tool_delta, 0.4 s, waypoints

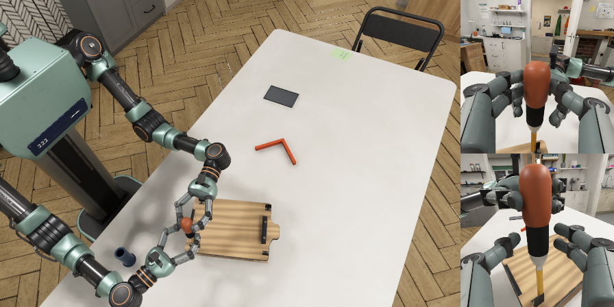R -169 873 306, 66 1 75, 75 -1 -66, 44, tips 0 -31 146, 12 30 147, -12 30 146. L -165 822 315, -36 4 -93, -93 0 36, 27, tips 0 21 145, 12 -23 146, -12 -23 146. Base. Camera 1088, -4 83 56, 100 5 0

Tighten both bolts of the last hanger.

R501500499499500500501t500500500i500501500m500501500 L501500500499500501485t500467482i500526490m500528488 B500500500
